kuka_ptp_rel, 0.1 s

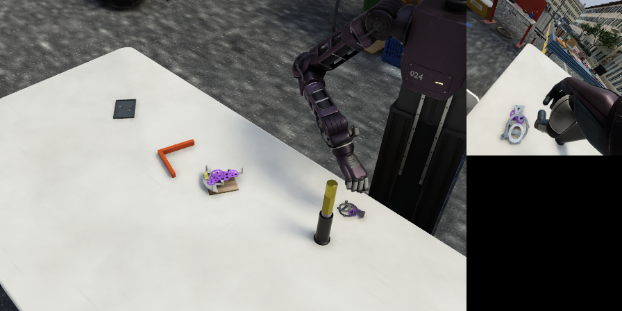R joints -2 46 -41 124 47 -49 -22, 289 -69 97, 3 9 -100, 38 92 10, 4, tips 15 27 90, 15 52 92, 6 36 62, -8 34 55, -18 33 50. Torso joints 772. Base. Camera 1343 287 1164, -59 -45 -66, -61 79 1

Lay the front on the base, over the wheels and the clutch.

PTP_REL {A1 1.18, A2 -0.51, A3 -1.08, A4 -3.32, A5 3.19, A6 1.69, A7 -2.86}
GRIP(4.9)
